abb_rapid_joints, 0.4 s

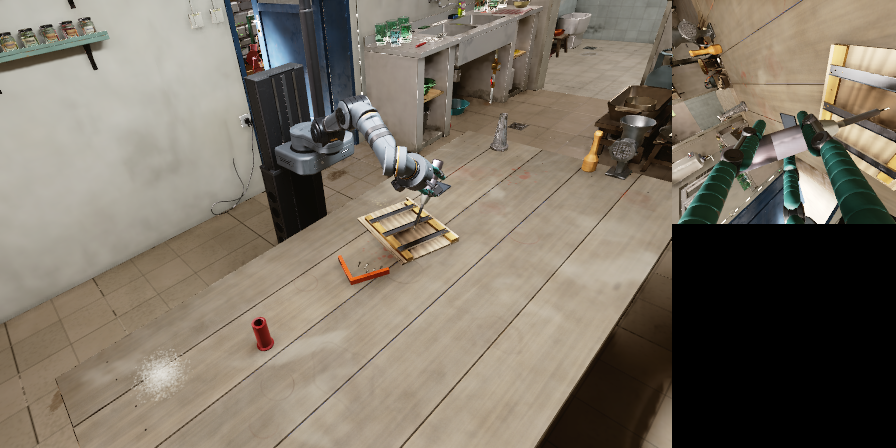R joints 6 12 53 61 5 115 83, 633 55 974, -12 77 -63, 48 -52 -71, 52. Torso joints 704. Base. Camera 1296 -894 1657, -64 51 -58, 67 73 -10
MoveAbsJ [6.5,12.4,53.1,61.3,5.4,115.0,82.8], vmax, fine, tool0;
g_MoveTo 51.9;
Set_torso [703.7];
Set_base [0.0,0.0,0.0];

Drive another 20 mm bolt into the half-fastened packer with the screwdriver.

MoveAbsJ [9.9,8.7,62.6,60.8,14.7,125.1,66.3], vmax, fine, tool0;
g_MoveTo 12.5;
